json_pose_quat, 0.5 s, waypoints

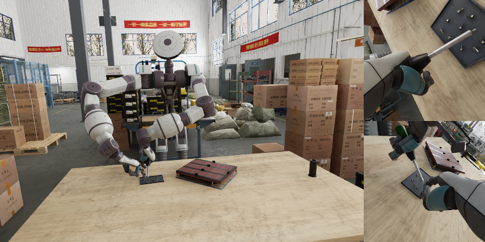R 613 -294 46, 0 -1 -100, -26 96 -1, 0, tips 44 95 117, 40 137 150, 8 50 80. L 392 -248 52, -42 -57 -71, 30 -82 49, 0, tips 47 -75 129, 29 -49 82, 8 -49 81. Base. Camera 1887 -155 630, -97 13 -19, 14 99 -3
{"right": {"position": [0.613, -0.294, 0.046], "rotation": [0.002, 0.133, -0.991, 0.003], "gripper": 0.000, "thumb": [0.044, 0.095, 0.117], "index": [0.040, 0.137, 0.150], "middle": [0.008, 0.050, 0.080]}, "left": {"position": [0.392, -0.248, 0.052], "rotation": [0.288, 0.920, 0.083, -0.254], "gripper": 0.000, "thumb": [0.047, -0.075, 0.129], "index": [0.029, -0.049, 0.082], "middle": [0.008, -0.049, 0.081]}, "base": [0.000, 0.000, 0.000]}

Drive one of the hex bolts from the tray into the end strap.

{"right": {"position": [0.616, -0.294, 0.051]}, "left": {"position": [0.418, -0.216, 0.130], "rotation": [0.321, 0.873, 0.222, -0.291], "thumb": [0.046, -0.078, 0.127], "index": [0.031, -0.058, 0.072], "middle": [0.008, -0.058, 0.073]}}
